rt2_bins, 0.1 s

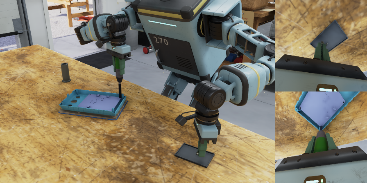R 431 -20 162, 0 0 -100, -6 -100 0, 34. L 514 475 35, 1 -1 -100, -70 -72 0, 3. Base. Camera 1156 832 597, -63 -64 -44, -71 71 -1

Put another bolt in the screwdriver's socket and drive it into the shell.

0 128 128 136 128 128 128 200 128 113 133 116 121 123 255 128 128 128
